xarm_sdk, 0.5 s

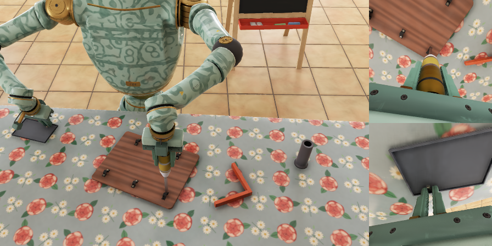R 329 -321 18, -32 5 -94, -17 -99 0, 9. L 616 188 177, 1 -1 -100, 0 100 -1, 37. Base. Camera 1279 308 1012, -70 -6 -71, -8 100 -1
right.set_servo_cartesian([328.8, -320.7, 17.6, 179.9, 19.1, -9.6])
right.set_gripper_position(73)
left.set_servo_cartesian([615.7, 187.6, 177.0, -179.6, 0.6, 179.8])
left.set_gripper_position(285)
base.move(0.0, 0.0, 0.0)

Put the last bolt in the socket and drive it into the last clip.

right.set_servo_cartesian([328.5, -320.7, 17.3, 179.9, 19.1, -9.5])
right.set_gripper_position(75)
left.set_servo_cartesian([615.2, 188.3, 177.2, -179.6, 0.6, 179.8])
left.set_gripper_position(208)
base.move(0.0, -0.1, 0.0)
